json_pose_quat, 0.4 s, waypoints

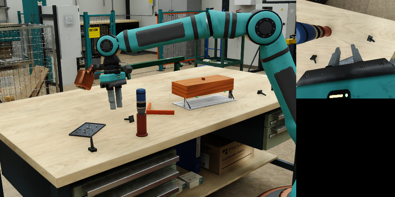R 528 615 134, -17 1 -99, -47 88 9, 34. Camera -587 1229 505, 80 -54 -26, -57 -82 -2
{"arm": {"position": [0.528, 0.615, 0.134], "rotation": [0.082, 0.244, -0.966, -0.027], "gripper": 0.034}}

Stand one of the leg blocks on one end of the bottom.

{"arm": {"position": [0.489, 0.746, 0.084], "rotation": [0.082, 0.242, -0.966, -0.030]}}
